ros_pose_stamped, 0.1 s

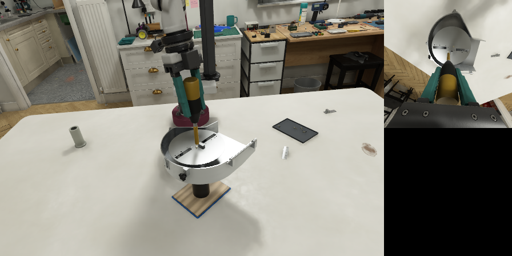R 469 33 319, 16 13 -98, -64 77 0, 36. Camera 993 50 613, -83 -4 -56, 1 100 -9
pose: {position: {x: 0.4693, y: 0.0333, z: 0.3192}, orientation: {x: -0.338, y: 0.935, z: 0.036, w: 0.099}}
gripper: {position: 0.0359}

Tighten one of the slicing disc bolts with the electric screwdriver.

pose: {position: {x: 0.4666, y: 0.0314, z: 0.3157}, orientation: {x: -0.338, y: 0.935, z: 0.036, w: 0.100}}
gripper: {position: 0.0000}
